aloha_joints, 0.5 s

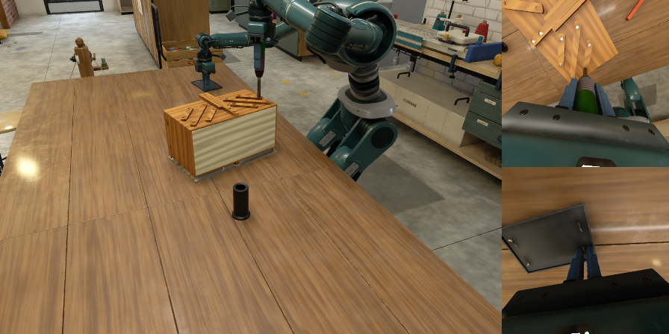R joints 49 43 -45 71 -122 93 170, 531 -365 777, 0 1 -100, -43 90 0, 7. L joints 109 53 -86 121 -70 101 50, 359 192 1048, 1 0 -100, -34 -94 0, 31. Torso joints 350. Base. Camera 505 1301 1373, -9 -84 -53, -99 11 0
[1.902, 0.918, -1.493, 2.104, -1.222, 1.755, 0.879, 0.28, 0.852, 0.750, -0.782, 1.244, -2.122, 1.618, 2.968, 0.07, 0.350, 0.000, 0.000, 0.000]

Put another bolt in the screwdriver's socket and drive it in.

[1.893, 0.920, -1.501, 2.109, -1.231, 1.748, 0.877, 0.01, 0.851, 0.748, -0.783, 1.240, -2.123, 1.615, 2.967, 0.16, 0.349, 0.000, 0.000, 0.000]
